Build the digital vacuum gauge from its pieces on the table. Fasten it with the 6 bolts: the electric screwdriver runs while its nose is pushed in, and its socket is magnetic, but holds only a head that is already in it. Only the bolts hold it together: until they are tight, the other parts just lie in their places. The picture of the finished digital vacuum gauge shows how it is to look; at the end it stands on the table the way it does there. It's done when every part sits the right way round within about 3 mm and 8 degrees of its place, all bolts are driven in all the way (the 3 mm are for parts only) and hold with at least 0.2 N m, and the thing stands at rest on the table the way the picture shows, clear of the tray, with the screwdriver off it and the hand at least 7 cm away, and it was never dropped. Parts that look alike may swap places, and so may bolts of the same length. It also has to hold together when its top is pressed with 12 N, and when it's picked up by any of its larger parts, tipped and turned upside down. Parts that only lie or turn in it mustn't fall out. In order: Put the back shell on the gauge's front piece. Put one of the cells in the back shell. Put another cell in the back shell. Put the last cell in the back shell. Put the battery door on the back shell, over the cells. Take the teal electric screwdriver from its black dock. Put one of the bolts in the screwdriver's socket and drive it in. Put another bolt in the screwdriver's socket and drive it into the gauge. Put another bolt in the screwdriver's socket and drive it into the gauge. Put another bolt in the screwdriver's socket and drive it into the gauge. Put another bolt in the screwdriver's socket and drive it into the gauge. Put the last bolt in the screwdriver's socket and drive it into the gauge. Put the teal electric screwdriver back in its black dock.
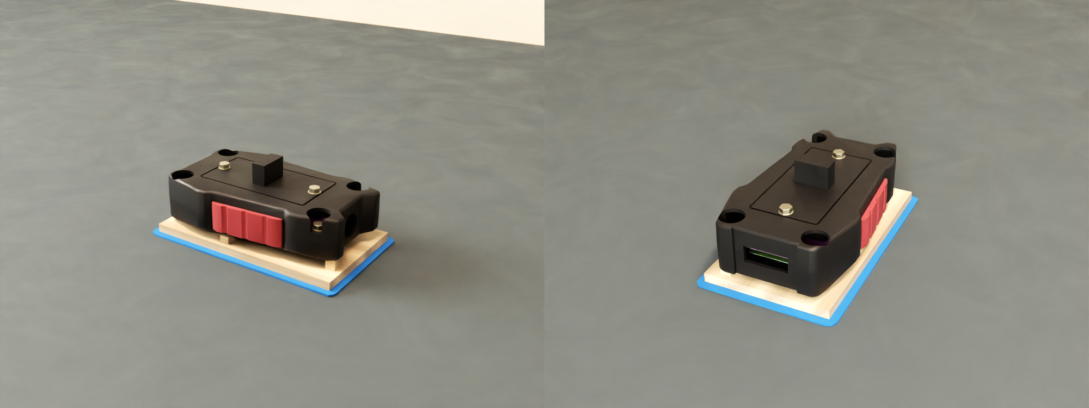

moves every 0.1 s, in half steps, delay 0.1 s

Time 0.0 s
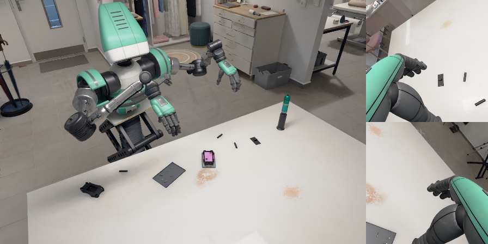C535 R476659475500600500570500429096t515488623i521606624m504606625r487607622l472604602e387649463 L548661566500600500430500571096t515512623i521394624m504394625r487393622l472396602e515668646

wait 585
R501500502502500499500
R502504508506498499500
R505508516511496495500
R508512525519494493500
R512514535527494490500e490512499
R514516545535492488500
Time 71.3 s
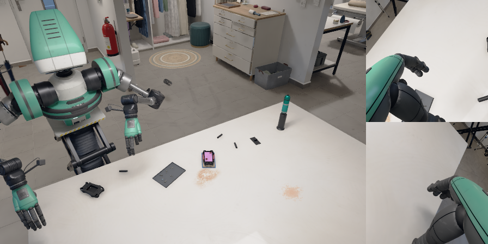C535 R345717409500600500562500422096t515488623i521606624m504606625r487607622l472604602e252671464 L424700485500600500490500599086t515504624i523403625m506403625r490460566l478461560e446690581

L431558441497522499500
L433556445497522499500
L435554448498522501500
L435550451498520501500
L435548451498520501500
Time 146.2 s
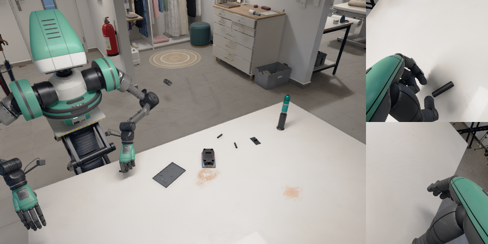C535 R345717409500600500562500422096t515488623i521606624m504606625r487607622l472604602e252672464 L415738489500600500501500600011t517472606i517435608m506457574r491460566l479461560e436699595

L497522499
L500520500
L501518502499498498500
L501514502
hold
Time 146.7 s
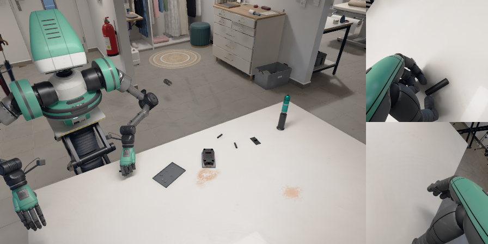C535 R345717409500600500562500422096t515488623i521606624m504606625r487607622l472604602e252672464 L415743489500600500500500600011t517472606i517435608m506457574r491460566l479461560e434700596

hold
Lt500498500i500502500
Lt500495500i500505500
hold
Li501505500
Lt500498500i501505500
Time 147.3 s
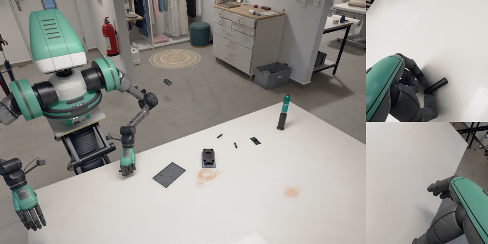C535 R345717409500600500562500422096t515488623i521606624m504606625r487607622l472604602e252672464 L415743489500600500500500600005t517468606i518439608m506457574r491460566l479461560e434700596

Li501505500
Lt500498500i500505500
Lt500497500i500505500
Lt500500499i500501499
Lt501498498i501503497m500500499r499500499l500500499
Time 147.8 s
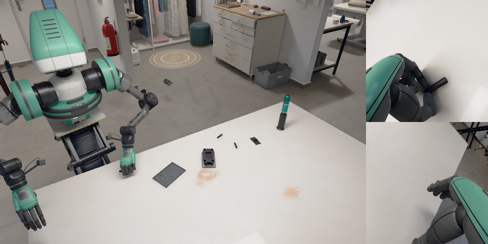C535 R345717409500600500562500422096t515488623i521606624m504606625r487607622l472604602e252672464 L415743489501600499500501600000t517465607i518445609m507457574r491460566l479461560e434700596

Lt501495497i501505496m500500497r500500497l501500497
Lr500500497
Lt500494497i501506497m500500497r500500497l501500497
Lm500500497r500500497l500500497
Lm500500497r500500497
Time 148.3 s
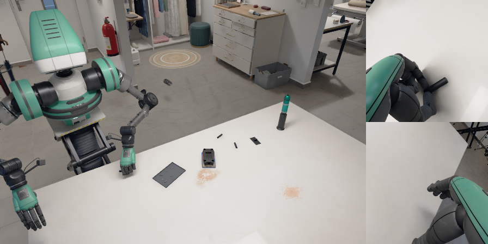C535 R345717409500600500562500422096t515488623i521606624m504606625r487607622l472604602e252672464 L415743489501600500500500600000t517465605i519445608m507456570r490460562l479461556e434700596

Lm500500497r500500497l500500498
Lt501495498m500500497r500499497l500499498
Lm500500497l500499498
Lm500500497r500499498l500499498
hold
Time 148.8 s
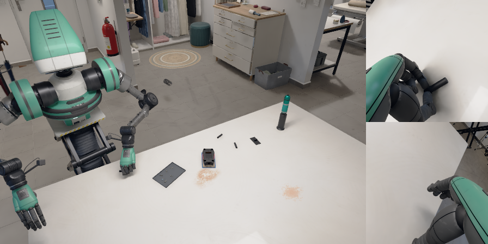C535 R345717409500600500562500422096t515488623i521606624m504606625r487607622l472604602e252672464 L415743489501600500500500600000t518465606i519445608m507456565r490459558l479460553e434700596

Lm500499498r499499499l500499499
Lr499499499
Ll500499499
Lr500499499
hold
hold
Lr500499500
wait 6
Li501507497
Lt500495498
hold
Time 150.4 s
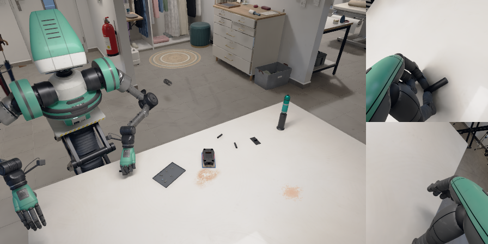C535 R345717409500600500562500422096t515488623i521606624m504606625r487607622l472604602e252672464 L415743489501600500500500600000t518465606i519445608m507455563r490457556l478458551e434700596

L500494500
L500478500
L506458501500498500500
L522442505500490500500
L544436511501482497500
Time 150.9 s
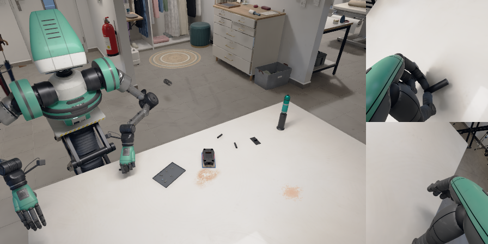C535 R345717409500600500562500422096t515488623i521606624m504606625r487607622l472604602e252672464 L415739489501600499500501600000t517465606i519446608m507455563r490457556l478458551e435700595

L563432515501474497500
L579434517501468494500
L590442517501466494500
L598454518501464494500
L601466520503460493500
